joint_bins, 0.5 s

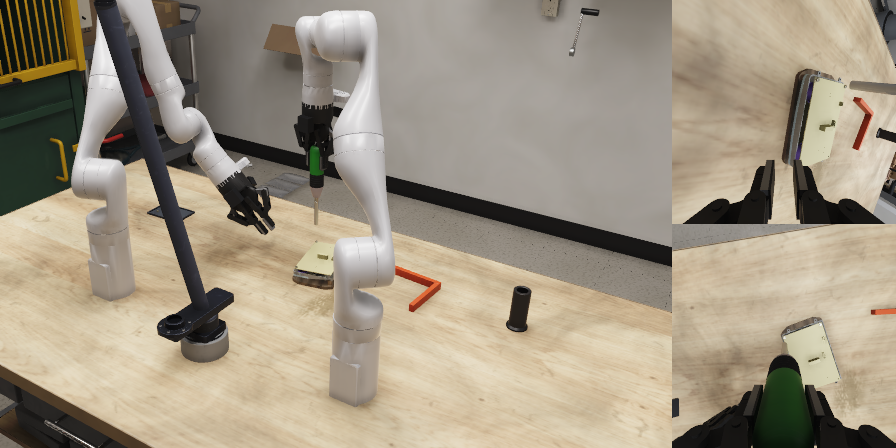R joints 41 34 -1 67 1 79 -50, 472 29 272, 1 1 -100, -14 -99 -1, 36. L joints -24 35 -39 141 -109 16 79, 367 118 110, 17 -62 -76, 32 -70 64, 16. Camera -912 -861 917, 77 46 -45, 52 -85 2

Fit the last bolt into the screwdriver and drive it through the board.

128 128 128 128 128 128 128 77 108 127 115 127 168 114 130 48
